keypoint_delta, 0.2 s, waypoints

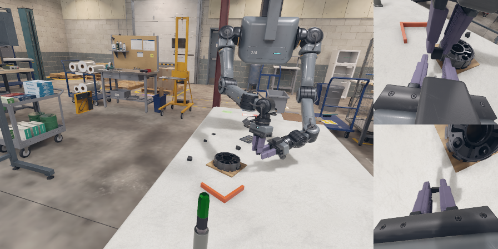R 349 427 868, -6 99 -10, -48 6 87, 19. L 375 456 877, -91 30 -27, -29 -1 96, 31. Base. Camera 549, 1 34 94, 100 -4 0

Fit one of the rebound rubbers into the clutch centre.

R498495500496500506504500492 L513496504501500500501500500
